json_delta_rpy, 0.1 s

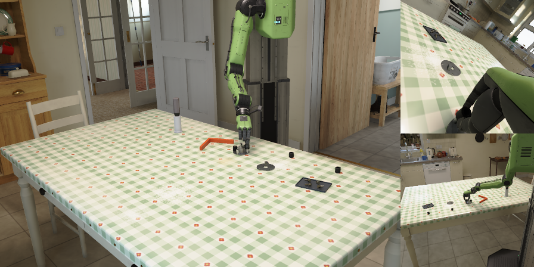R 534 -313 42, 20 -6 -98, 95 -24 21, 8, tips 15 29 124, 16 59 126, 7 45 62, -10 43 56. Base. Camera 2204 -799 686, -94 15 -32, 18 98 -5

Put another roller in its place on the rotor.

{"arm": {"position": {"x": 0.3, "y": 0.6, "z": -0.2}, "rotation": {"roll": 0.8, "pitch": 1.2, "yaw": -0.6}, "grip": 0.00}}
